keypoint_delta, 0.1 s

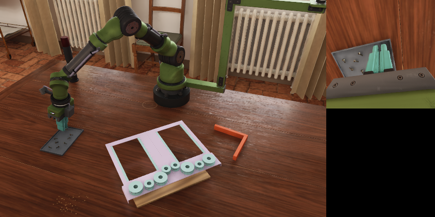R -406 691 852, -20 98 8, 35 -1 94, 6. Camera 1478, -1 58 81, 100 1 0

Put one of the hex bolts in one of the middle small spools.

R513474487494499506497496515
